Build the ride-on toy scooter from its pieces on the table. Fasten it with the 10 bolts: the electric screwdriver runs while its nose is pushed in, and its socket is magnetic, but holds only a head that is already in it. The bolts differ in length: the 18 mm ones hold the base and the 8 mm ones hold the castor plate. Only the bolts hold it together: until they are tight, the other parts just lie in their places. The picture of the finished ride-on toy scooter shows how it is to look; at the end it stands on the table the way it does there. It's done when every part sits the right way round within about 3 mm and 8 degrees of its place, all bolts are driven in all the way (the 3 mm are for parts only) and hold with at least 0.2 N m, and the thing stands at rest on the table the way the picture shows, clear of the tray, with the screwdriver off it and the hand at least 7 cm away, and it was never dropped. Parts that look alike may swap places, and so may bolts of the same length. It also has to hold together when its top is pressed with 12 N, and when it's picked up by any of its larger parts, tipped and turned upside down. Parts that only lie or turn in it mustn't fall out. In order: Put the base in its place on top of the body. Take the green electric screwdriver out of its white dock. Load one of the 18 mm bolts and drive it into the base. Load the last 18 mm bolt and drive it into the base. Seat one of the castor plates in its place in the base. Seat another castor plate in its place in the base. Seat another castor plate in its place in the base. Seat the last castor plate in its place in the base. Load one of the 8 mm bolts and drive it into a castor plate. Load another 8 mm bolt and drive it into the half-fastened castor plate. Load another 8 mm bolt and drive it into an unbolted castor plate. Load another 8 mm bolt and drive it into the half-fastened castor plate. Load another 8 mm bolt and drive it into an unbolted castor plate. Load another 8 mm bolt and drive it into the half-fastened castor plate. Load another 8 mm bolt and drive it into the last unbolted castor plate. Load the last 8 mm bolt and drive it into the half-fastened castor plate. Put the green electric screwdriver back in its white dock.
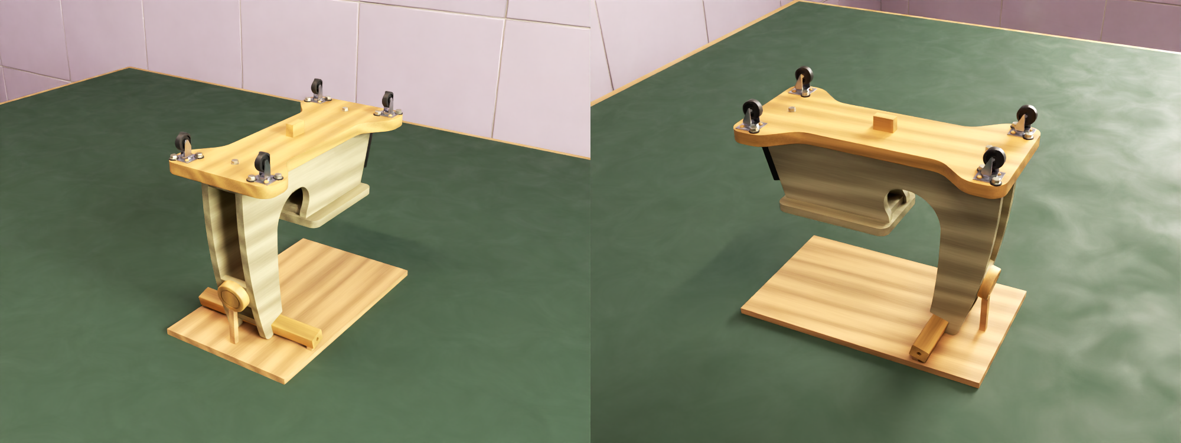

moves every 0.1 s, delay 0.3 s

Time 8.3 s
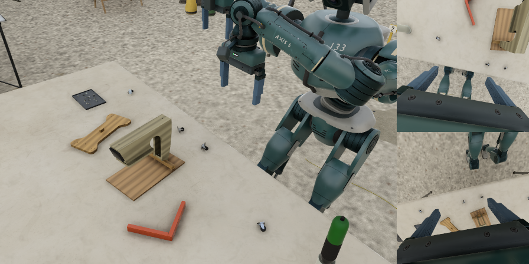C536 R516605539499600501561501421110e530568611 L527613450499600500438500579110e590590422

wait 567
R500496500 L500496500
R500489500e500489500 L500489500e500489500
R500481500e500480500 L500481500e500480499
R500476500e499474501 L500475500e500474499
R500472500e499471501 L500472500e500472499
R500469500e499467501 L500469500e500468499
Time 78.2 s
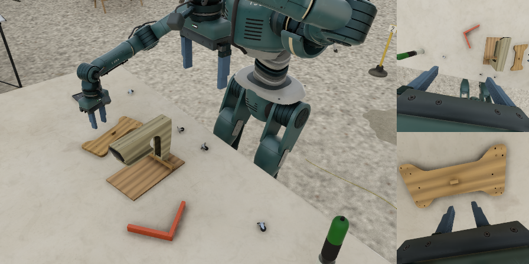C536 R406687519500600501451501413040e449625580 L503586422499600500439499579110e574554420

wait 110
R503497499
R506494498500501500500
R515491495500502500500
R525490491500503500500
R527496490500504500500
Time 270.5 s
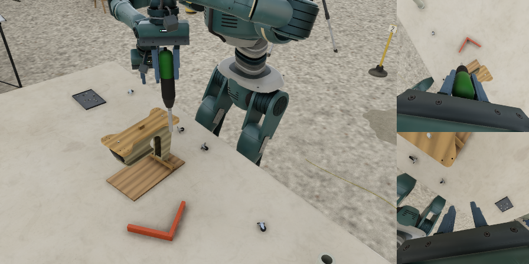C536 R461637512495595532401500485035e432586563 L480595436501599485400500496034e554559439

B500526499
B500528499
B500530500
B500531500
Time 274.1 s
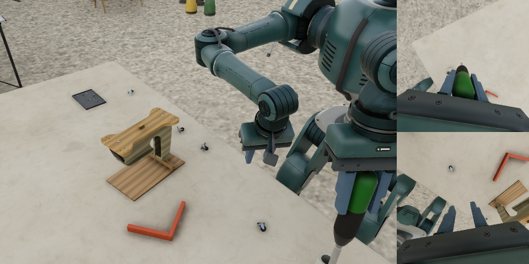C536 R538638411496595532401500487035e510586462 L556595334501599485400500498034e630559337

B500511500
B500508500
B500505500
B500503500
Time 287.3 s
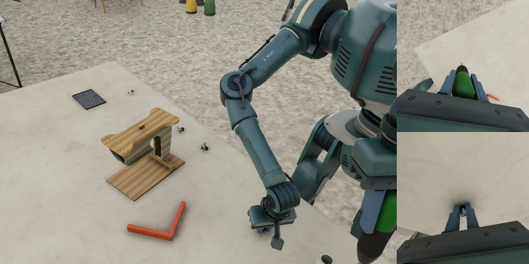C536 R546696404495595532401500484015e525611450 L562595327501599485400500497034e635559329

R480468497481498490500
R470469497476497488500
R465469496473497488500
R465469496472497488500
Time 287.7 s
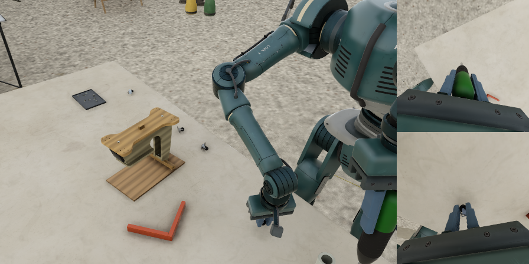C536 R545687404499598522401503483015e519605456 L562595327501599485400500497034e635559329

R466469496472497488500
R465468496472497489500
R465467495472498490500
R464466494472498491500
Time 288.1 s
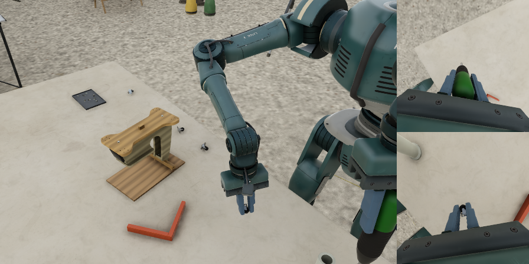C536 R531674403515598484404511476015e507600482 L562595327501599485400500498034e635559329

R464464495472498491500
R464463496471498491500
R463462498470499492500
R462461499470499492500
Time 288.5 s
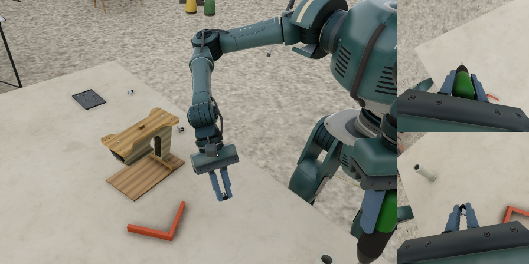C536 R516659401529580447406512468015e507601503 L562595327501599485400500497034e635559329

R462460499471500492500
R464462499471500493500
R468467499473500494500
R473473499477500494500
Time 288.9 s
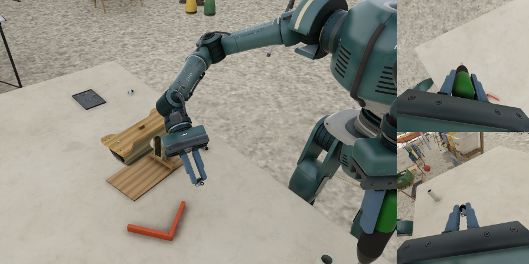C536 R499643401537547420408507462015e511608512 L562595327501599485400500497034e635559329

R481480498484501495500
R490487497490501497500
R497494498495500499500
hold
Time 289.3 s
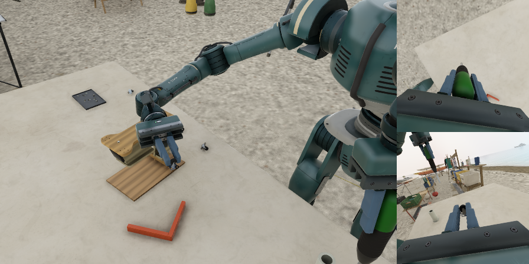C536 R484627401539507408408499461015e514617506 L562595327501599485400500497034e635559329

R500500500
hold
hold
hold
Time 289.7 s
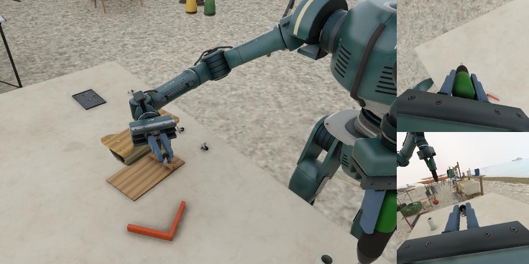C536 R482625401538501408408498462015e514618504 L562595327501599485400500497034e635559329

B500498500
B500494500
B500488500
B500484500
B500479500
B500476500
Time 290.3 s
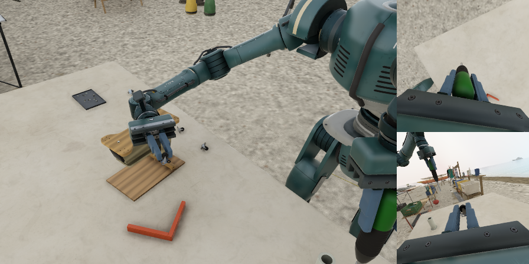C536 R481625402538501408408498462015e514618505 L561595328501599485400500497034e634559330

B499472500
B499469500
B500467500
B500465501
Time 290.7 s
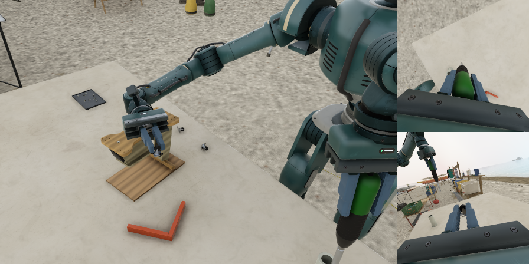C536 R476625409538501408408498462015e509618511 L555595335501599485400500497034e629559337

B500463501
B499462500
B499462500
B500462500
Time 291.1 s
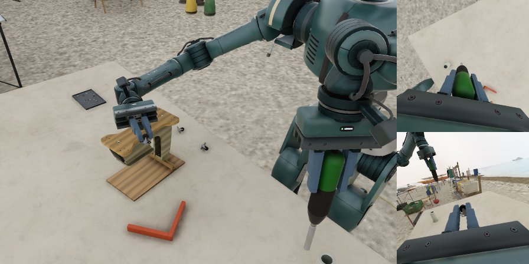C536 R467625421539501408408498461015e500618523 L547596347501599485400500497034e621559348

B500463500
B500465500
B500467500
B500469500
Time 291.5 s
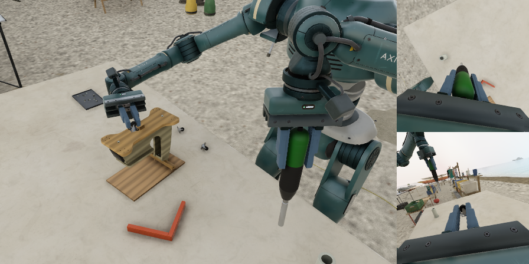C536 R458625434539501408408498461015e491618536 L537595360501599485400500497034e612559361

B499472500
B499476500
B500480500
B500484501
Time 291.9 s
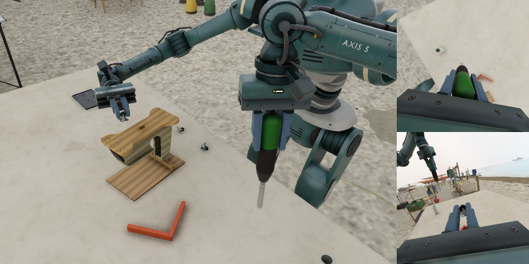C536 R449625445539501408408498461015e482618547 L529595371501599485400500497034e603559373

B500489501
B500493500
hold
hold
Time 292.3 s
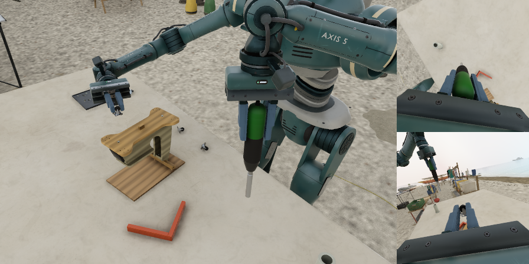C536 R444625452539501408408498461015e477618555 L524595378501599485400500497034e598559380

hold
hold
hold
hold
